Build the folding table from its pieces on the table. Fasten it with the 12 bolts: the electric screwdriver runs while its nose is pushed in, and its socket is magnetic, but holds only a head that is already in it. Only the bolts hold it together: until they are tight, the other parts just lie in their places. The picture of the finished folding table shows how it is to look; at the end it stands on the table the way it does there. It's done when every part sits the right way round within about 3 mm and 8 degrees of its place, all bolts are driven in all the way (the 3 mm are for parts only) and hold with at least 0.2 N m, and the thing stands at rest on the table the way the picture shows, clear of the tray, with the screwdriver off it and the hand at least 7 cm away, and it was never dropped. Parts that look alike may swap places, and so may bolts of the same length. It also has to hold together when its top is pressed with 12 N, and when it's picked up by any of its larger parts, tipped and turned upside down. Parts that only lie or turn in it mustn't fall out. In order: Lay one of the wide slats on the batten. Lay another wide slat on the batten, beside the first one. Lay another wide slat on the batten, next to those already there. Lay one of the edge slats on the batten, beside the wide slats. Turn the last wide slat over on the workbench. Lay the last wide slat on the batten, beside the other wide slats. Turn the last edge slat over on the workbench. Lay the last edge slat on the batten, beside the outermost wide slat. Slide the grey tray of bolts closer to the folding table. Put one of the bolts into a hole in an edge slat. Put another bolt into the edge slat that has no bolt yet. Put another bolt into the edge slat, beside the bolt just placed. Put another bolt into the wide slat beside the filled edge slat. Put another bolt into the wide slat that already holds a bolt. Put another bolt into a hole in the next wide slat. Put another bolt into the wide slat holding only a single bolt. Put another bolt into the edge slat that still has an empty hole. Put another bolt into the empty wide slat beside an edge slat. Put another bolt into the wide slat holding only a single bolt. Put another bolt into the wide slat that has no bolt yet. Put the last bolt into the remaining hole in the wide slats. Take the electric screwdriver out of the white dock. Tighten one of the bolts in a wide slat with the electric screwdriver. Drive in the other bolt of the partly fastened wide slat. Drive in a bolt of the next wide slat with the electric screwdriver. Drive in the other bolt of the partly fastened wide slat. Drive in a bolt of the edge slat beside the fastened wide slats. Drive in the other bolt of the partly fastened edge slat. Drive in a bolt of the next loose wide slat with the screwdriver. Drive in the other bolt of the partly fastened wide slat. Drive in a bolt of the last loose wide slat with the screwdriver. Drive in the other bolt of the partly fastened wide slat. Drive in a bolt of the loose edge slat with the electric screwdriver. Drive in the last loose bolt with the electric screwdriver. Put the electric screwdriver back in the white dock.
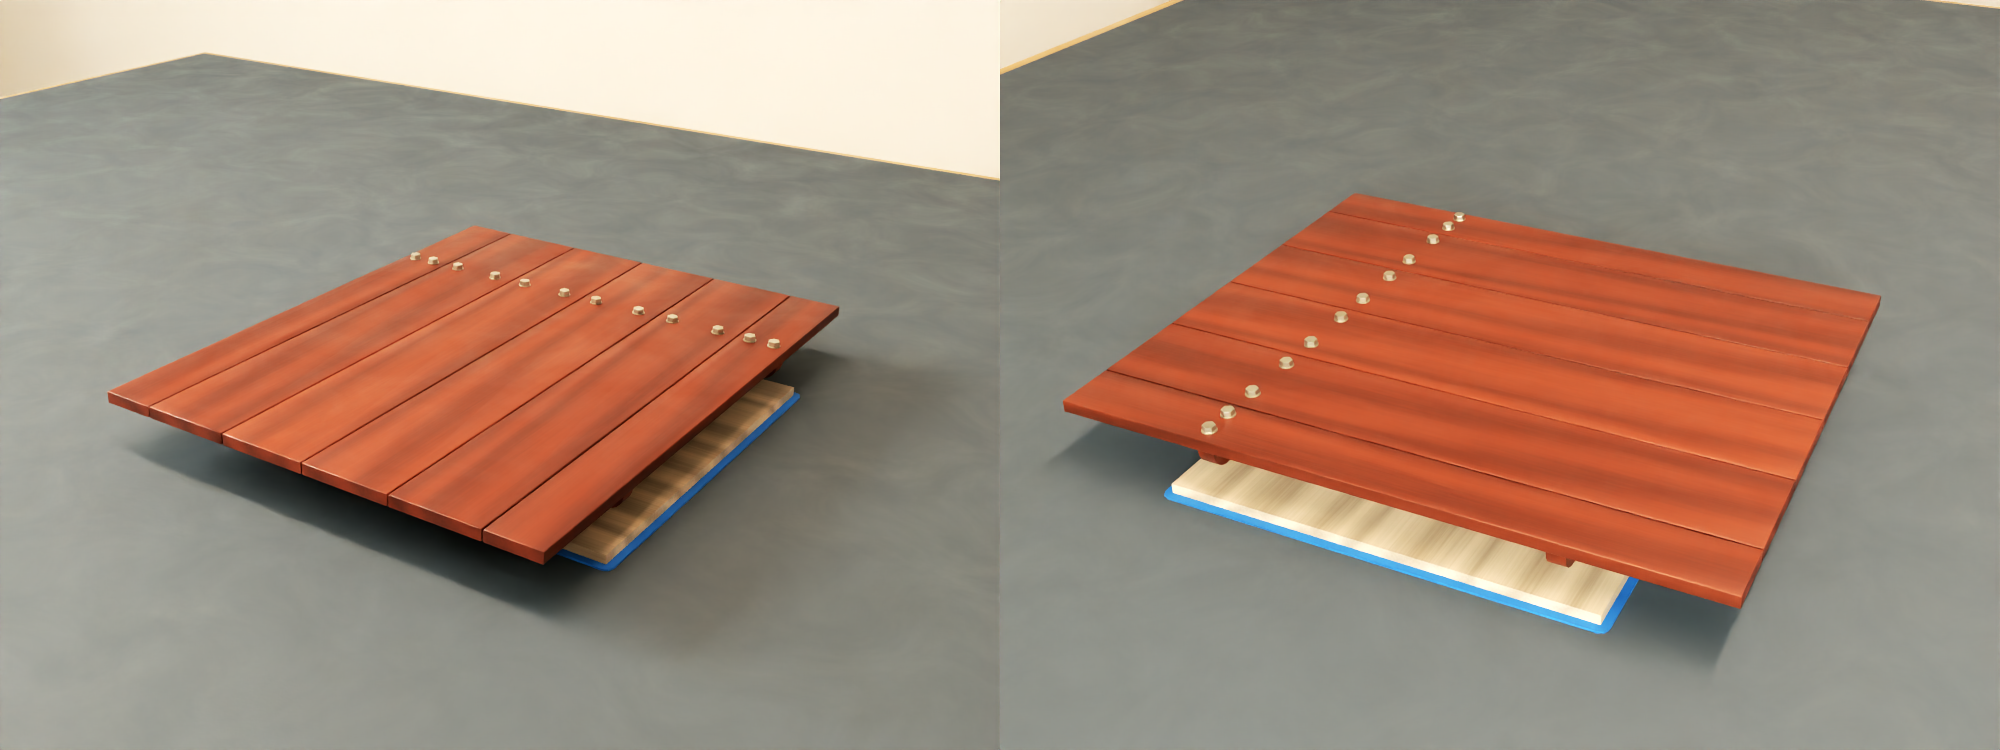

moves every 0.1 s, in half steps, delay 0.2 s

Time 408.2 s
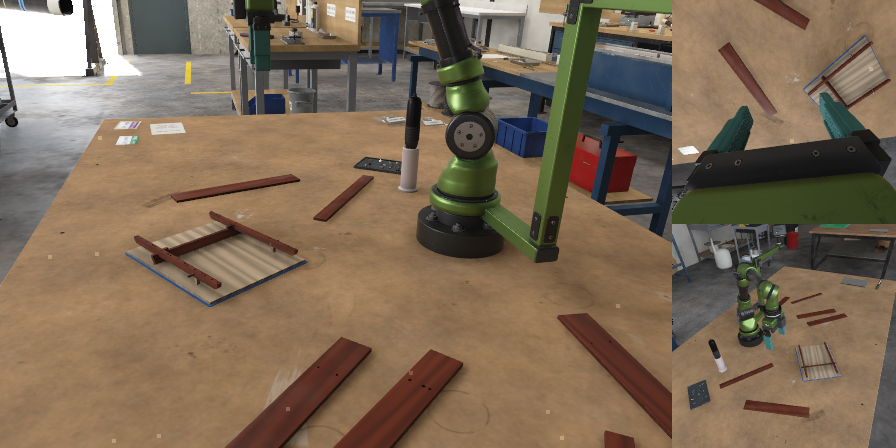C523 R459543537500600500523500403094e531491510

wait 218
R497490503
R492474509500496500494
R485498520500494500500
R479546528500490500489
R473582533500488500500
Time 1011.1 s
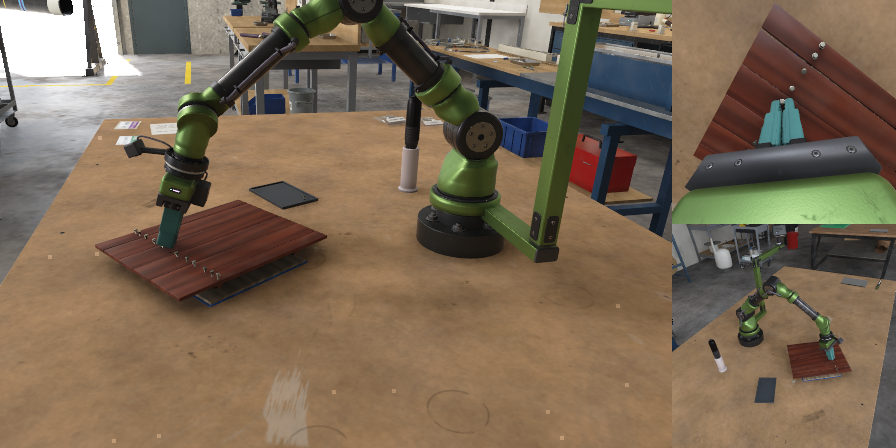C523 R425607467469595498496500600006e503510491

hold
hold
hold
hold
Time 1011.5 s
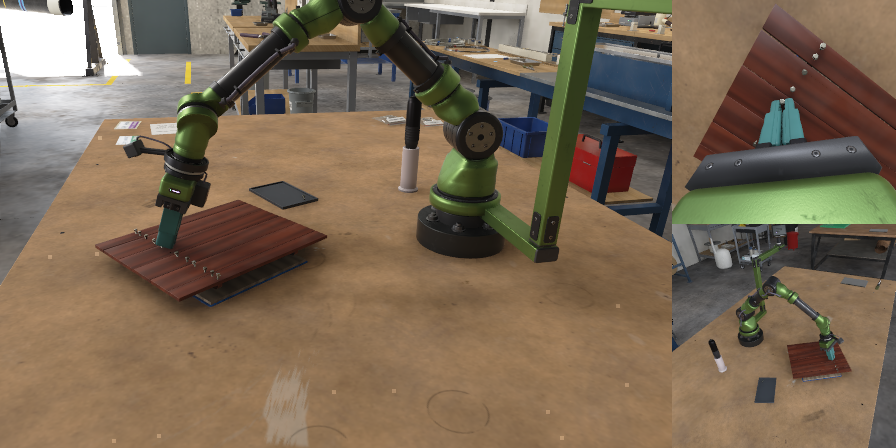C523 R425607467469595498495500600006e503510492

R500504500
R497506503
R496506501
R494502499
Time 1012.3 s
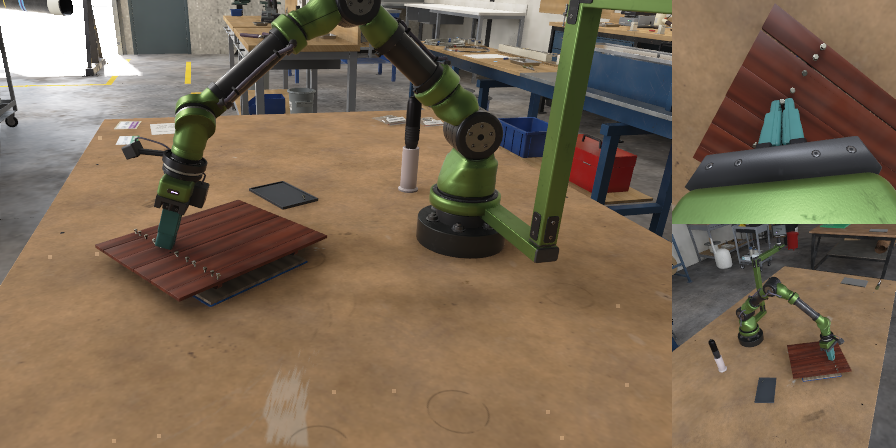C523 R425608467470595499496500600006e503510492

R497506500
R500506500
R502506499
R504506499
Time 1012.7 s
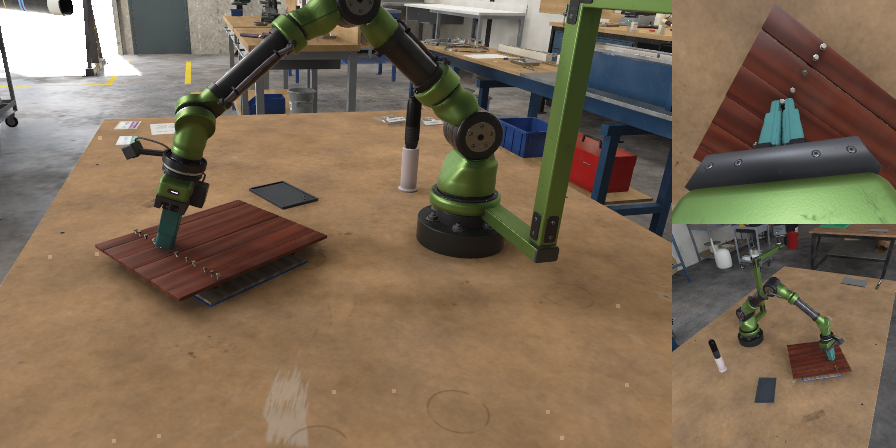C523 R425608467470595499496500600006e503510492

hold
hold
hold
hold
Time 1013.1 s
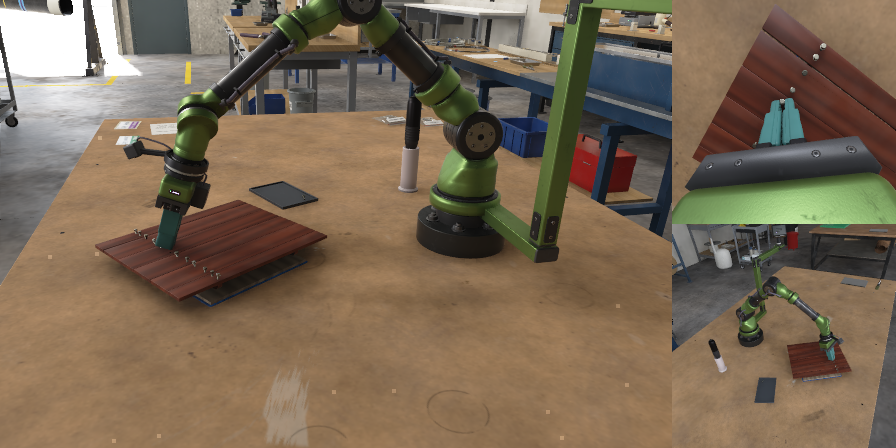C523 R425608467469595498495500600006e503510492

hold
hold
R504504499500500497515
R504504499500500497504
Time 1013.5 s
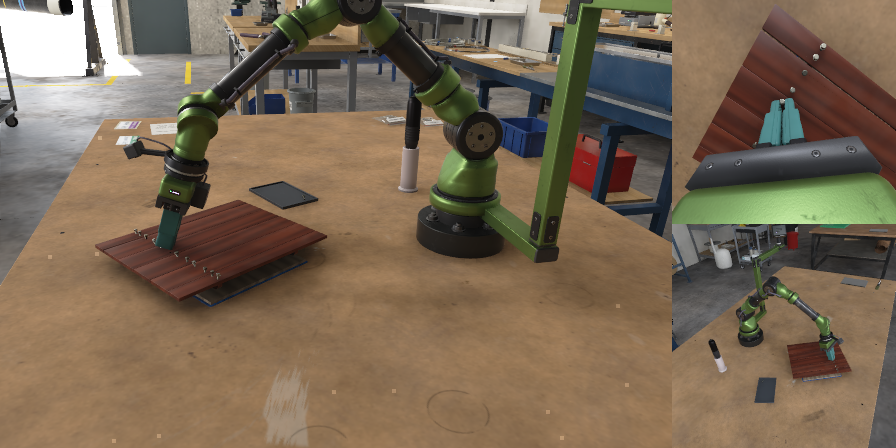C523 R425608467469595498495500600006e503510492

hold
hold
R500502500500500500500
R500494500
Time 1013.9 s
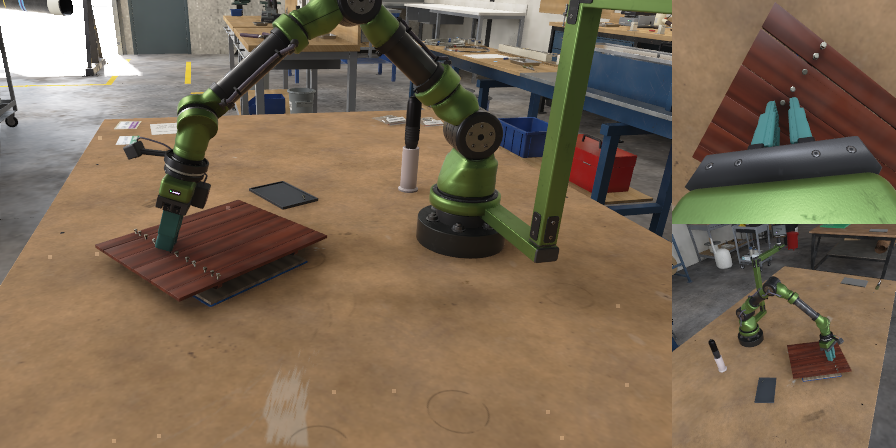C523 R425608467469595499496500600018e503510492

R503486500
R507480499
R511482501
R510486502
